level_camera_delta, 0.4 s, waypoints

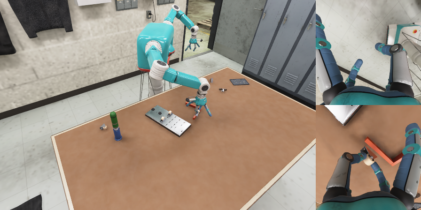R 277 818 905, 0 100 0, 59 0 81, 18, tips 0 -14 123, 86 0 116, 0 17 123, -89 0 115. L 385 804 1921, 1 100 -1, 49 -1 -87, 42, tips 0 28 124, 96 0 108, 0 -28 123, -92 0 112. Base. Camera 895, 0 65 76, 100 0 0

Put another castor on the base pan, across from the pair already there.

R433495460503511498486t500504498i501500500m500495498r498500498 L499500501500500500499t500500500i500500500m500500500r496500496 B500500501
